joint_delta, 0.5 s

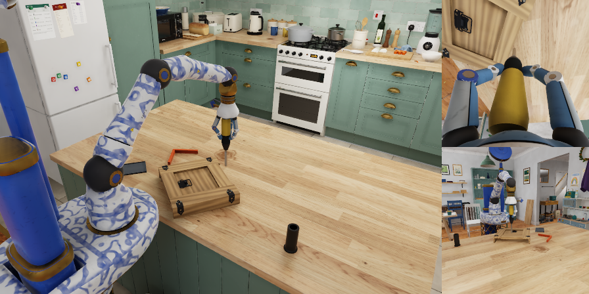R joints -3 41 -15 70 9 72 29, 613 -58 241, -2 -2 -100, 76 -65 0, 28, tips 0 -30 146, 17 10 146, -14 9 146. Torso joints 533. Base. Camera -385 -744 868, 71 51 -49, 58 -81 0

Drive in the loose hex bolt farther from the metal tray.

R433589515361507549599485t500533484i466476470m532477471 B500500500
